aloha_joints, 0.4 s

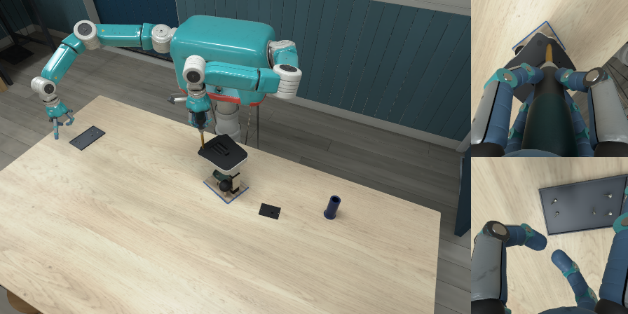R joints 71 88 -97 67 -67 65 59, 424 -645 123, 0 0 -100, -33 94 0, 12, tips 0 -13 111, 92 0 112, 0 12 111, -96 0 109. L joints 100 36 -66 87 -76 99 -36, 448 62 343, -1 -2 -100, -34 -94 3, 22, tips 0 17 123, 17 0 122, 0 -19 123, -18 0 123. Torso joints 440. Base. Camera 1210 449 1079, -64 -22 -74, -31 95 -1
[1.749, 0.636, -1.153, 1.523, -1.319, 1.733, -0.624, 0.18, 0.000, 0.017, 0.123, 0.017, 0.000, 0.122, 0.000, -0.019, 0.123, -0.018, 0.000, 0.123, 1.242, 1.530, -1.701, 1.172, -1.165, 1.139, 1.028, 0.10, 0.000, -0.013, 0.111, 0.092, 0.000, 0.112, 0.000, 0.012, 0.111, -0.096, 0.000, 0.109, 0.440, 0.000, 0.000, 0.000]

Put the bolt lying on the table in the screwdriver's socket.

[1.753, 0.636, -1.152, 1.522, -1.317, 1.739, -0.623, 0.06, -0.001, -0.007, 0.108, -0.012, 0.001, 0.102, -0.005, 0.015, 0.099, 0.015, 0.001, 0.099, 1.243, 1.531, -1.701, 1.174, -1.166, 1.138, 1.028, 0.10, 0.000, -0.013, 0.111, 0.095, 0.000, 0.109, 0.000, 0.012, 0.111, -0.096, 0.000, 0.109, 0.440, 0.000, 0.000, 0.000]
